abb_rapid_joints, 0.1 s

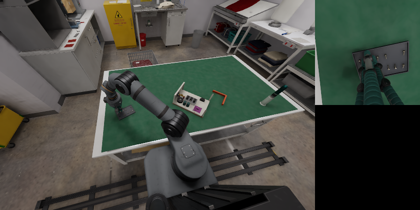R joints -8 -36 58 74 -17 48 -16, 574 358 22, 11 4 -99, 77 -63 6, 8. Torso joints 707. Base. Camera 12 153 772, 58 -13 -80, -22 -98 0
MoveAbsJ [-8.4,-36.4,58.3,73.9,-16.9,48.2,-16.1], vmax, fine, tool0;
g_MoveTo 7.7;
Set_torso [707.1];
Set_base [0.0,0.0,0.0];

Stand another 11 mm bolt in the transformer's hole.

MoveAbsJ [-8.2,-36.5,55.2,75.4,-17.4,50.0,-11.1], vmax, fine, tool0;
g_MoveTo 5.6;
Set_base [0.0,-0.2,0.0];
